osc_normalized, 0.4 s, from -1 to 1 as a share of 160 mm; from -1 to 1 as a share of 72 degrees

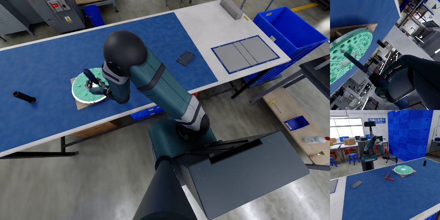R 514 423 163, 98 16 -8, -16 99 -1, 24, tips 16 29 123, 21 68 125, 4 68 125. Base. Camera -7 155 716, 34 -12 -93, -33 -95 0

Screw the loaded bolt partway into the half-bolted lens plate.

[-0.007, -0.002, 0.007, 0.000, 0.000, 0.000, 0.81, -0.007, 0.000, 0.000, 0.000, 0.000, 0.000, 0.000, 0.000, 0.000, 0.000, 0.000, 0.000]
